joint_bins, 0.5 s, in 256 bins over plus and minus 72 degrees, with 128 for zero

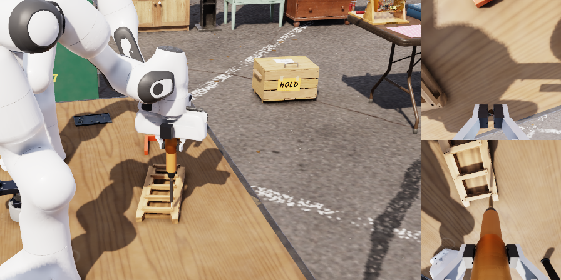R joints 17 -15 16 149 6 46 -32, 415 -129 243, 0 1 -100, 87 -50 -1, 34. L joints 1 14 11 143 -6 23 -16, 518 254 91, 0 0 -100, 55 83 0, 6. Camera 110 -1511 940, 26 86 -43, 96 -28 2

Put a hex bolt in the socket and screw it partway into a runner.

128 128 128 128 128 128 128 0 118 123 114 136 136 124 146 20
